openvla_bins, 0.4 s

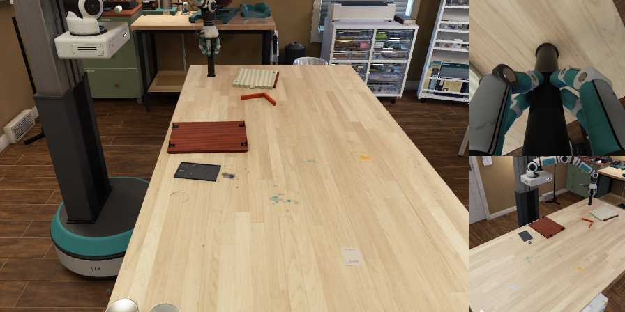R -135 -577 2144, 1 86 51, 6 -51 86, 26, tips 0 -20 147, 19 -6 146, 13 17 146, -13 18 147, -21 -6 146. Base. Camera 1505, 0 -86 -52

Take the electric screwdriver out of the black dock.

128 107 116 128 128 128 18 128 128 128 128 128 128 128 128 128 128 128 128 128 128 128 128 128 128
